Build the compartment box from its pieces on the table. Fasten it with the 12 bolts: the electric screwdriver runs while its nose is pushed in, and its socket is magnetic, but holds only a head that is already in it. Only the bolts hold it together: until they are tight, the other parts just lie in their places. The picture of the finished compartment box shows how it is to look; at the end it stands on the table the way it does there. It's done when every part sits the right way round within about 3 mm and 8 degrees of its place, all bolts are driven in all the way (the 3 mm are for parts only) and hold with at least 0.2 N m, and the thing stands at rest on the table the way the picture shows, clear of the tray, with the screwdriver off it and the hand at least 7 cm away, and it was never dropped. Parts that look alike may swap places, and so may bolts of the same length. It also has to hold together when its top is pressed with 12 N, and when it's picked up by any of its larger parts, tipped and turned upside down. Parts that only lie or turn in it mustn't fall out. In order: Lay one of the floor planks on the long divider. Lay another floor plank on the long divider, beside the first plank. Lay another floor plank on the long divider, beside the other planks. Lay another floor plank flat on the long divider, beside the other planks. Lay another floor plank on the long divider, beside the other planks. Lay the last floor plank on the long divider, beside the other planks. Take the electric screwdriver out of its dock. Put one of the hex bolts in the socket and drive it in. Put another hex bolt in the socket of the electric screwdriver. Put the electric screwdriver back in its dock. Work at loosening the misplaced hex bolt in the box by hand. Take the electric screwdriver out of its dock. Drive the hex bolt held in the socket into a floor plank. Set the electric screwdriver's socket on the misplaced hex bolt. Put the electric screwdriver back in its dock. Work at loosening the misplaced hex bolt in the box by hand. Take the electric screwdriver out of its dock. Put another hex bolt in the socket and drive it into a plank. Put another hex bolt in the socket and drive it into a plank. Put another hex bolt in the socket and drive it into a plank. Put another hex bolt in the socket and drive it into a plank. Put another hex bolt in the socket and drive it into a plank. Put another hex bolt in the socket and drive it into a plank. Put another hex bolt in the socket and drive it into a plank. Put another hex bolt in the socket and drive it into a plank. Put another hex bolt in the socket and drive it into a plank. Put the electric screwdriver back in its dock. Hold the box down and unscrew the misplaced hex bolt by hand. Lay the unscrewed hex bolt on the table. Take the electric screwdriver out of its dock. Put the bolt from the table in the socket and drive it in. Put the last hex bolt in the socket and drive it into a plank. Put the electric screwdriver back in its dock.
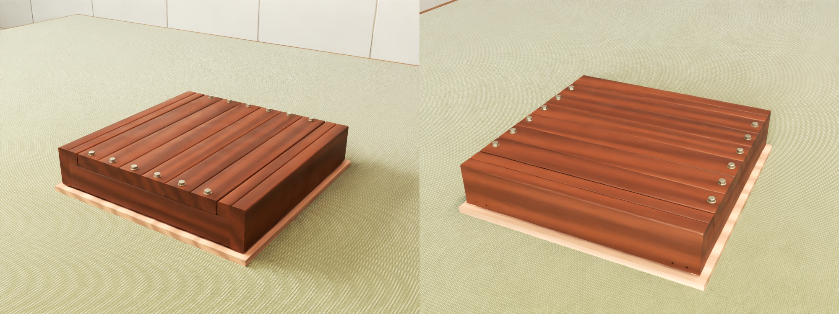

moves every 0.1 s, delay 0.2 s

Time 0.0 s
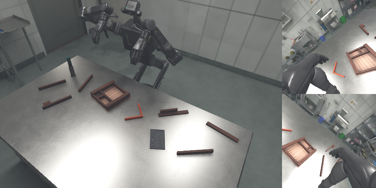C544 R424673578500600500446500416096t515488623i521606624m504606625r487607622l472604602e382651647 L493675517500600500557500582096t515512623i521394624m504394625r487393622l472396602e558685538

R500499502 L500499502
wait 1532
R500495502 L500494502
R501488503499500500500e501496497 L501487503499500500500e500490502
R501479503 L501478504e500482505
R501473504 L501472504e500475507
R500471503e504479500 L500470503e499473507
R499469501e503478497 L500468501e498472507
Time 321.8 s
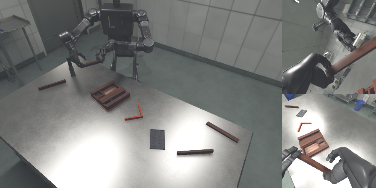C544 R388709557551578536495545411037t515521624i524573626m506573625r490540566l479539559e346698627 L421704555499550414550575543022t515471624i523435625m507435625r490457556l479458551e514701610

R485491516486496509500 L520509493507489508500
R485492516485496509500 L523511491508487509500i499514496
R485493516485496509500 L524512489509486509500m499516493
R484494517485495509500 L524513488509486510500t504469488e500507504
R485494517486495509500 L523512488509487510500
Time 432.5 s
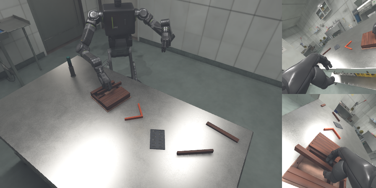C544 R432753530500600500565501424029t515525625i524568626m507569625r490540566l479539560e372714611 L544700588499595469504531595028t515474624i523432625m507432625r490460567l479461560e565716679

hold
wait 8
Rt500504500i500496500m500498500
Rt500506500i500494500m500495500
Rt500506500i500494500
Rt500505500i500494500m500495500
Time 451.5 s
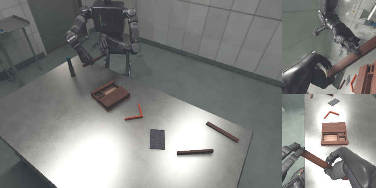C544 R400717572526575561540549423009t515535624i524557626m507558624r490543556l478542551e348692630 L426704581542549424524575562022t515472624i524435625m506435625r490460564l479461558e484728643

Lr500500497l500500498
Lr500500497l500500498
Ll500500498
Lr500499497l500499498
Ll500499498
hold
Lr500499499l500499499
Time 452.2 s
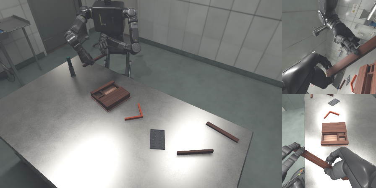C544 R400717572526575561540549423009t515535624i524557626m507558624r490543556l478542551e348692630 L426704581542549424525575562022t515472624i524435625m506435625r490459558l479460553e484728643

Ll500499499
Lr500499499
Lr500499499
hold
hold
hold
hold
Li498516495
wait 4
Rt502518494i498490497m499493497
Rt501508498i499496499m499497499
Rt500499500i500500499m500501500
Rt500499500i500501500
Rt500499500i500502500m501501500
Rt500498500i500502500m500502500
Rt500496500i500503500m500504500
Rt500491500i499510500m500510500r500498504l500500503
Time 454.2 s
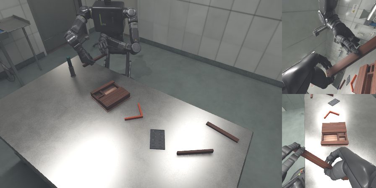C544 R400717572526575561540549423013t515532625i525560626m507560625r490543556l478542551e348692630 L426704581542549424525575562022t514472624i524435625m506435625r490458556l478458551e484728643

Rt500490499i499511499m499511500l500499503
Rm499507500r500498507l501498506
Rt500497500i500504500r500500504
Rr500500504l500500503
Rl500500502
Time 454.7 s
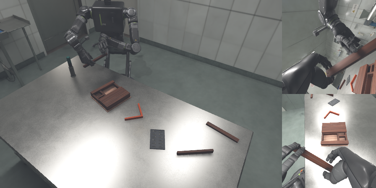C544 R400717572526575561540549423035t515522624i524571625m507572625r490541561l478540555e348692630 L426704581542549424525575562022t514472624i524436625m506435625r490458556l478458551e484728643

R499495498r500500502
R497489493e501483495
R493483491499500500500r500499501l500499501 L500498502
R489481492497501501500r500499501 L499497504
R484482497494502502500 L499497504501499501500
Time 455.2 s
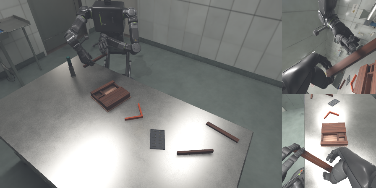C544 R399715571526575561540549423036t515521624i524573626m506572625r490541565l479540559e348689629 L426704581542549424525575562022t514472624i524436625m506435625r490458556l478458551e484728643

R478484502491502503500 L501499502502498503500
R472488508488503503500 L504502498503496505500t505470488
R468491514486504504500 L507505494505495507500i498516494m500515494
R465492519485504505500 L511508489507493509500
R465492521484504505500e454510528 L515510485508492511500e496500501
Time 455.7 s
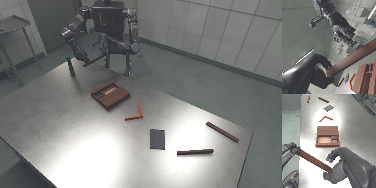C544 R390707569525583550536540416036t515521624i524573626m506572625r490540566l479539560e339687631 L426705582542553426520574564022t514472624i524436625m506435625r490458556l478458551e482729643

R464493521483504505500 L517513483508491513500i497516494
R464493521483503505500 L518513482509491514500
R465494521484503505500 L519515481509491513500
R465493520484504505500e468510536 L519515481509491513500
R466494521484504505500 L518515481509491513500
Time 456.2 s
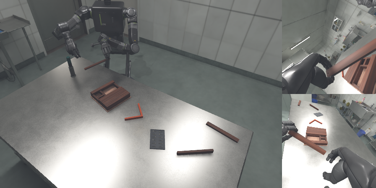C544 R370704578520596521527516405036t515521624i524573626m506572625r490540566l479539560e315693646 L433712574539571441496565576022t514472624i523436625m507435625r490458556l478458551e480730644

R466495521484504505500 L518514482509491514500
R467496520484504505500 L519514482509491514500
R468495519484504504500 L519514481509490513500
R471495517485504504500 L520514480509490513500
R475496515488503504500 L520514481509491513500
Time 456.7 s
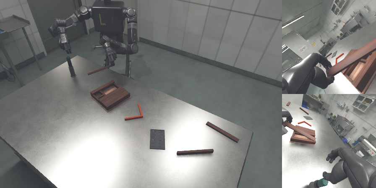C544 R352702586512599491519489403036t515521624i524573626m506572625r490540566l479539560e298696667 L442721565528587460469548582022t515472624i523436625m507435625r490458556l478458551e477730645

R482497512491502503500 L520515482509491513500e498493492
R487497509493501502500 L520515481509491514500
R493498505496501501500 L520515481509491513500
R498498502 L519515482509491513500
L517516485508492511500
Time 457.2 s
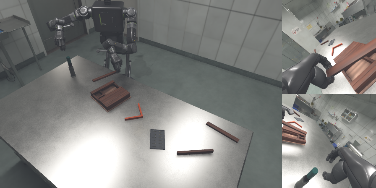C544 R339700592506595470516470406036t515521624i524573626m506572625r490540566l479539560e289692687 L452730555511597479446524581022t515472624i523436625m507436625r490458556l478458551e475727641

L514518488506494509500
L509519492504496507500
L507520495503497505500m499514494
L504519498
L503517500500499501500
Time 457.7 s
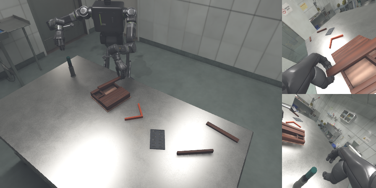C544 R338700592505595469516469406036t515521624i524573626m506572625r490540566l479539560e288691688 L459740548495600493434502575022t515472624i523436625m507436625r490458556l478458551e473723638

L501513501
L501509500
L500504500
L501501501
hold
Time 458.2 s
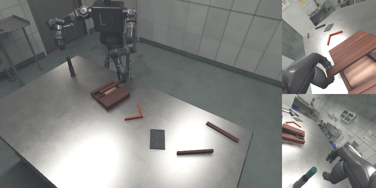C544 R338700593505595469516469406036t515521624i524573626m506572625r490540566l479539560e288691688 L459748547492600494433499574022t515472624i523436625m506436625r490458556l478458551e473725639

Lt503470488
hold
hold
hold
hold
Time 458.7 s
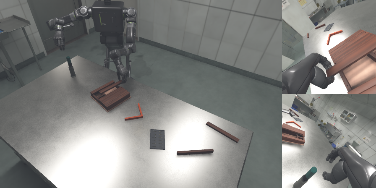C544 R338700593505595469516469406036t515521624i524573626m506572625r490540566l479539560e288691688 L459749547492600494433500574022t515472624i523436625m506436625r490458556l478458551e473725639

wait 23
Lt502470488
hold
hold
hold
hold
hold
Lt504470488
hold
hold
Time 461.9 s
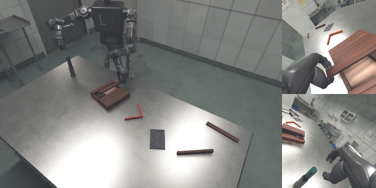C544 R338700593505595469516469406036t515521624i524573626m506572625r490540566l479539560e288691688 L459749547492600494433500574022t514472624i523436625m506436625r490458556l478458551e473725639

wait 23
Lt504470489
hold
hold
hold
Lm499514495
hold
hold
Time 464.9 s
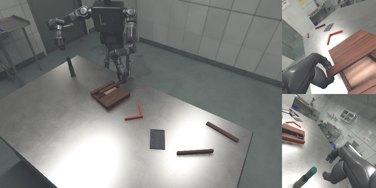C544 R338700593505595469516469406036t515521624i524573626m506572625r490540566l479539560e288691688 L459749547492600494433500574022t514472624i523436625m506436625r490458556l478458551e473725639

hold
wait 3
L502503500e505501500
L503508500499501499500
L503511500m500514494e509501501
L502510500500501499500
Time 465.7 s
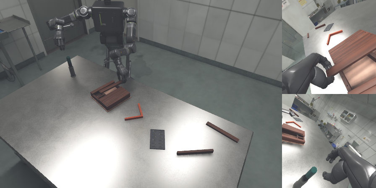C544 R338700593505595469516469406036t515521624i524573626m506572625r490540566l479539560e288691688 L459749547492600494433500574022t514472624i523436625m506436625r490458556l478458551e474725639

L503509500500500499500
L501508500500500499500
L501506500501499499500
L501503499
L502501499501499499500
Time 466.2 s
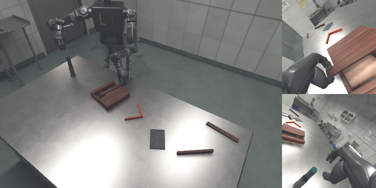C544 R338700593505595469516469406036t515521624i524573626m506572625r490540566l479539560e288691688 L460755547495600494434501575022t514472624i523436625m507436625r490458556l478458551e476726640

hold
L501499500
Lt503475492i499513496m499511496
Lt501490498i500505499m500504499
L501499501t500501500i500499500m500499500
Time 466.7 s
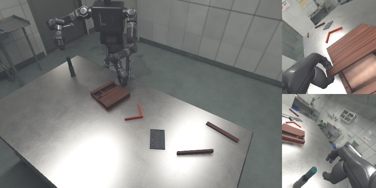C544 R338700593505595469516469406036t515521624i524573626m506572625r490540566l479539560e288691688 L461756546497600495433501574022t514472624i523436625m507436625r490458556l478458551e475724639

Li499499500m500499500
Lt500501500i499498500m500498500
Lt500501500i500498500m500498500
Lt500504500i500495500m500495500r500500501l500500501
Lt500504500m500495500r500500503l500500503
Lt501503500i500497500r500501503l500501503
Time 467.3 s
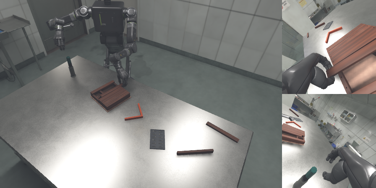C544 R338700593505595469516469406036t515521624i524573626m506572625r490540566l479539560e288691688 L461756546496600495433501574027t514475625i523433626m507433626r490458556l478458551e475724639

Lt501501500r500502507l501502505
Li501499500l500501503
Lr500500504l500500503
Lr500500502l500500502
Lr500500502l501501503
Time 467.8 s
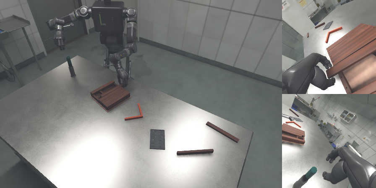C544 R338700593505595469516469406036t515521624i524573626m506572625r490540566l479539560e288691688 L461756546496600495433501574036t515479624i523429626m507428626r490460563l478460556e475725639

hold
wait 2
L503499502
L507499507
L513499513e515509508
L517500516e523509509
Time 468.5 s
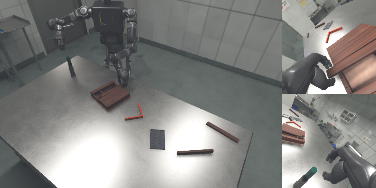C544 R338700593505595469516469406036t515521624i524573626m506572625r490540566l479539560e288691688 L461756547496600495433501574036t515479624i524428626m507428626r490460566l479461560e475725639

L517500516499500501500e526508509
L511501516498499503500e523508511
L504502514497500504500
L498502513496500506500
L494502512495500507500
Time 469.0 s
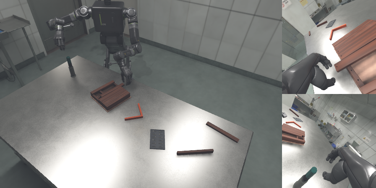C544 R339700593505595469516469406036t515521624i524573626m506572625r490540566l479539560e288691688 L467757554494600493432501574036t515479624i524428626m507428626r490460566l479461560e486729644

L493502510494500507500
L493502507495500506500e504507510
L493502501497500504500
L493501496e501497496
L492499492
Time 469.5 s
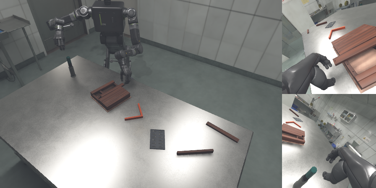C544 R338700593505595469516469406036t515521624i524573626m506572625r490540566l479539560e288691688 L464758559484597484432501574036t515479624i524428626m507428626r490460566l479461560e489735651

L493498491
R501498501 L491499491e495493491
L492499492
L494499492e499492491
L495499494
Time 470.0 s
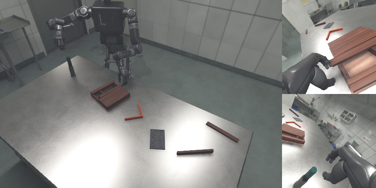C544 R338700593505595469515469406036t515521624i524573626m506572625r490540566l479539560e288691688 L459758554483597484432501574036t515479624i524428626m507428626r490460566l479461560e487732648

L496499495
L496500496
L497499497
L498499497
L498499498
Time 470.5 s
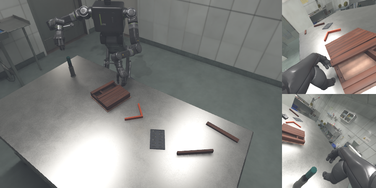C544 R338700593505595469516469406036t515521624i524573626m506572625r490540566l479539560e288691688 L456759551483597484432500574036t515479624i524428626m507428626r490460566l479461560e486730644

L499499498
hold
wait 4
L502498502
L504496505e507501502
L506489506i500499500
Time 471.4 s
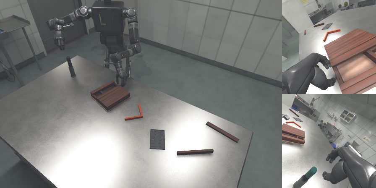C544 R338700593505595469516469406036t515521624i524573626m506572625r490540566l479539560e288691688 L455759550483597484432501574036t515479624i523429625m507428626r490460566l479461560e484729643

L507479506
L505467504
L502460503
L501462502i500501500
L502470502
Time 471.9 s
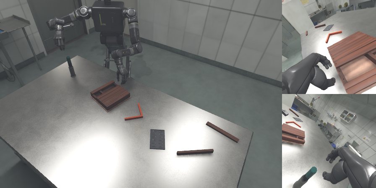C544 R338700593505595469516469406036t515521624i524573626m506572625r490540566l479539560e288691688 L457751552483597483432501574036t515479624i524428626m507428626r490460566l479461560e487728643

L502482501
L502492501
hold
hold
hold
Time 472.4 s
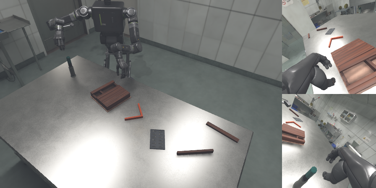C544 R338700593505595469516469406036t515521624i524573626m506572625r490540566l479539560e288691688 L458738552483597484432501574036t515479624i524429626m507428626r490460566l479461560e487724639

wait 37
L503496503499502500500
L509491508498506498500e516500504
L513487511497509497500
L514486511497510497500
L511488508498508498500
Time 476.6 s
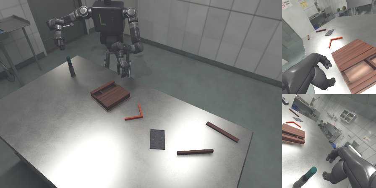C544 R338700593505595469516469406036t515521624i524573626m506572625r490540566l479539560e288691688 L460736554484597483436503577036t515479624i524429626m507428626r490460566l479461560e490725640

hold
L501498502
hold
hold
hold
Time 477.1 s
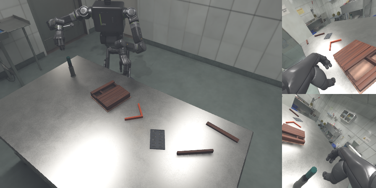C544 R338700593505595469516469406036t515521624i524573626m506572625r490540566l479539560e288691688 L463733557485597482444506582036t515479624i524429626m507428626r490460566l479461560e496725643

B500500494
B500500482
B500499467
B500499454
B500499442
B500499433
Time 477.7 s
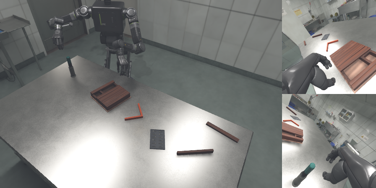C544 R333700597504595469511469406036t515521624i524573626m506572625r490540566l479539560e287691695 L455733555484597483448506585036t515479624i524429626m507428626r490460566l479461560e492725639

B500499428
B499499426
B499499427
B500499431
B500499438
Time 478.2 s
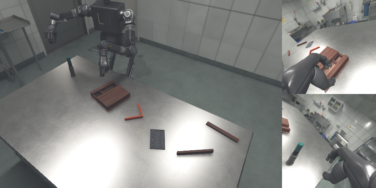C544 R307700622496595469487469406036t515521624i524573626m506572625r490540566l479539560e287691728 L415733551480597487470506595036t515479624i524429626m507428626r490460566l479461560e472725624

B500499449
B500500461
B500500475
B500500489
hold
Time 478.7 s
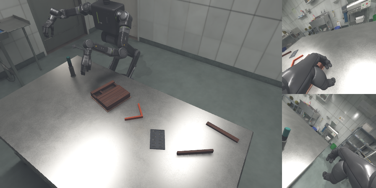C544 R291700648490595470468469411036t515521624i524573626m506572625r490540566l479539560e293691756 L382733556478597492491506599036t515479624i524429626m507428626r490460566l479461560e453725615

hold
hold
hold
hold
hold
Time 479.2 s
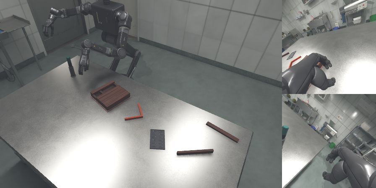C544 R290700651489595471466469411036t515521624i524573626m506572625r490540566l479539560e294691759 L379733557478597492493506600036t515479624i524429626m507428626r490460566l479461560e451725614

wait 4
L502499500
L508499494499497499500
L517500486499493497500
L525501478498490496500
L530502474498488495500
L533501471497486494500
L533500469497485493500
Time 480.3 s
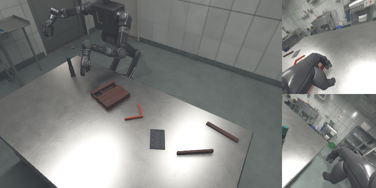C544 R290700651489595471466469411036t515521624i524573626m506572625r490540566l479539560e294691758 L383733553481598490487508599036t515479624i524429626m507428626r490460566l479461560e452724613

L535500467496485493500
L536501468497485493500e504488490
L537501467497484493500
L537501467496484493500
L537502468496485493500
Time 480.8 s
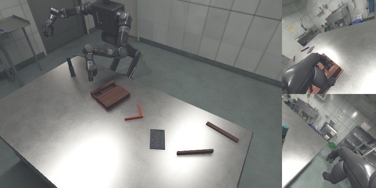C544 R290700651489595471466469411036t515521624i524573626m506572625r490540566l479539560e294691758 L402734536497598482462516591036t515479624i524429626m507428626r490460566l479461560e454720609

L536502469497485493500
L532502472497487494500
L528502477497489495500
L522502483497491496500
L515501489498494497500
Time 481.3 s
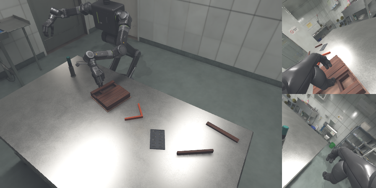C544 R290700651489595471466469411036t515521624i524573626m506572625r490540566l479539560e294691759 L420735521513597479443525578036t515479624i524429626m507428626r490460566l479461560e453713605

L508500494499497498500
L504499498
hold
hold
hold
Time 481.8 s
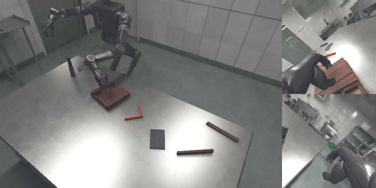C544 R290700651489595471466469411036t515521624i524573626m506572625r490540566l479539560e294691759 L428736514522595478436531570036t515479624i524429626m507428626r490460566l479461560e451709603

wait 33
L500504501
L499514502
L498524503
L499529503
L500527503
L501521502
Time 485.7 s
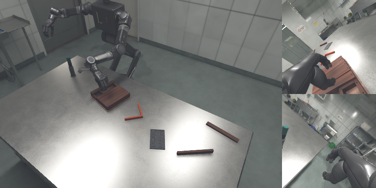C544 R290700651489595471466469411036t515521624i524573626m506572625r490540566l479539560e294691759 L428740515522595478436531570036t515479624i524429626m507428626r490460566l479461560e450711604

L501514501e499501500
L501509500
L502505500
L502503500
L502501499
